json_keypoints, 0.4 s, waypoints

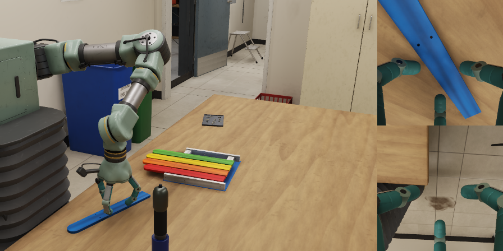R 330 -431 1049, 0 1 -100, -45 -89 -1, 64, tips 0 -39 142, 35 20 142, -35 20 142. L 378 84 786, -8 3 -100, -94 33 8, 60, tips 0 38 139, 33 -19 140, -33 -19 139. Base. Camera 962 -856 1421, -34 88 -34, 93 37 2
{"right": {"points": [329.8, -432.6, 1168.9, 348.7, -394.0, 1049.2, 310.6, -469.0, 1048.5], "thumb": [0.0, -39.5, 141.7], "index": [34.7, 20.5, 142.1], "middle": [-35.2, 19.8, 141.9]}, "left": {"points": [387.6, 79.7, 905.5, 340.8, 96.9, 789.3, 416.1, 70.4, 782.6], "thumb": [0.0, 38.0, 139.4], "index": [33.0, -19.1, 139.6], "middle": [-32.8, -18.9, 139.5]}, "base": [0.0, 0.0, 0.000]}

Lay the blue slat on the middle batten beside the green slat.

{"right": {"points": [329.7, -432.5, 1168.9, 348.5, -394.1, 1049.2, 310.5, -468.9, 1048.6], "thumb": [0.0, -39.6, 141.7], "index": [34.7, 20.6, 142.0], "middle": [-35.0, 19.6, 141.8]}, "left": {"points": [388.8, 78.6, 889.9, 342.1, 96.2, 773.6, 417.4, 69.2, 767.0], "thumb": [0.0, 38.1, 139.4], "index": [33.1, -19.1, 139.5], "middle": [-32.9, -18.9, 139.4]}, "base": [0.0, -0.1, 0.000]}
